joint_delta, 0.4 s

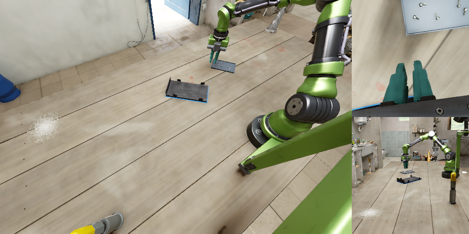R joints 42 45 50 89 -58 75 -133, 467 -72 85, 0 1 -100, -78 -63 0, 14. Camera 37 463 531, 43 -28 -85, -55 -84 0

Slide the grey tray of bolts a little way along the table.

R472612452308456564391500
